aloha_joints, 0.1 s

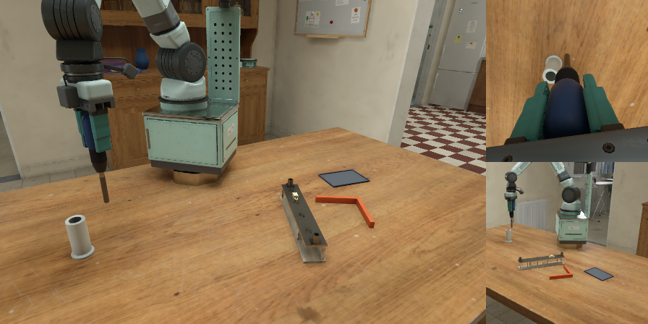R joints 26 27 32 114 -20 44 41, 429 -27 264, 0 0 -100, 37 93 0, 37. Camera 911 387 472, -89 -21 -40, -24 97 2
[0.447, 0.468, 0.564, 1.987, -0.356, 0.775, 0.710, 0.39]

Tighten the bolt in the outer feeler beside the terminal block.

[0.446, 0.440, 0.660, 2.048, -0.379, 0.771, 0.629, 0.01]
